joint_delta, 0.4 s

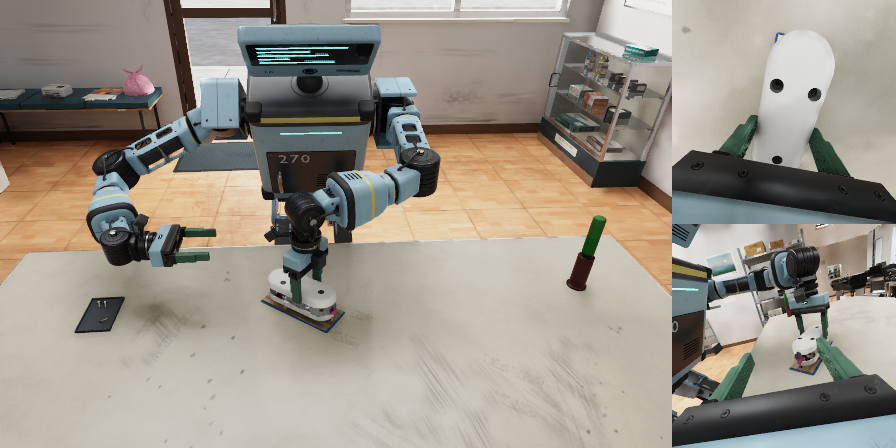R joints 65 67 -47 95 -17 68 -99, 469 -254 146, 1 100 0, 100 -1 -1, 87. L joints 117 5 -91 72 87 -87 -59, 553 -19 71, 0 0 -100, -81 58 0, 70. Torso joints 347. Camera 1402 -4 785, -84 5 -54, 6 100 0

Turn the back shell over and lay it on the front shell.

R501499499498498501500500 L498501485500504514493490 T501
